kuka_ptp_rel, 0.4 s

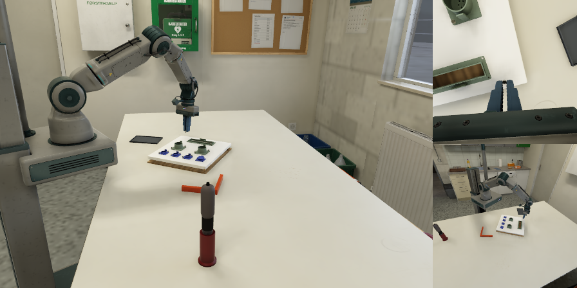R joints 9 58 31 83 -35 54 -164, 629 102 79, -8 -3 -100, -30 95 0, 6. Torso joints 546. Base. Camera -253 -1186 569, 60 72 -34, 77 -64 2

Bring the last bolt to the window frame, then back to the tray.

PTP_REL {A1 5.13, A2 8.54, A3 10.55, A4 -7.83, A5 -11.32, A6 12.75, A7 -6.06}
GRIP(0.3)
SET_torso({t1 -0.8})
